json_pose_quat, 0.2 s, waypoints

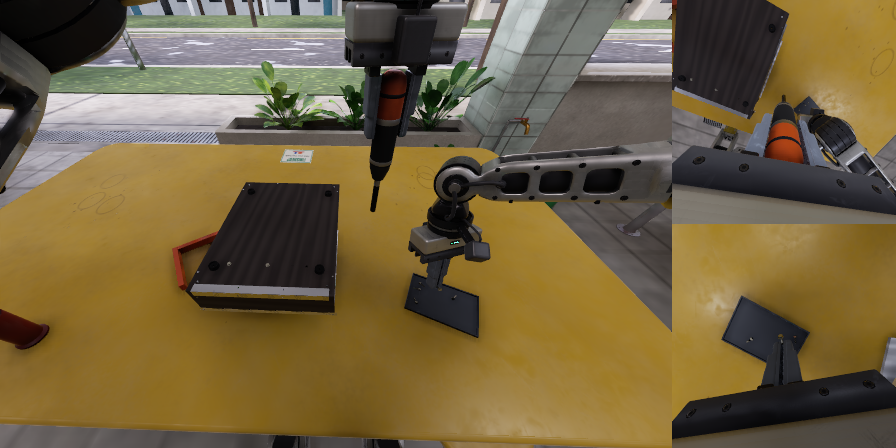R 358 -197 85, -27 -4 -96, -28 96 3, 2. L 431 -68 358, 1 0 -100, 16 -99 0, 34. Base. Head 0 45. Camera 121 0 481, 71 0 -71, 0 -100 0
{"right": {"position": [0.358, -0.197, 0.085], "rotation": [0.137, 0.141, -0.980, 0.003], "gripper": 0.002}, "left": {"position": [0.431, -0.068, 0.358], "rotation": [0.001, -0.997, -0.080, -0.004], "gripper": 0.034}, "base": [0.000, 0.000, 0.000], "head": [0.000, 0.787]}

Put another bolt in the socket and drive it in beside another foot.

{"right": {"position": [0.363, -0.187, 0.105], "rotation": [0.217, 0.014, -0.976, -0.014], "gripper": 0.000}, "left": {"position": [0.431, -0.068, 0.359], "rotation": [0.000, -0.996, -0.084, -0.004], "gripper": 0.024}, "head": [0.003, 0.787]}
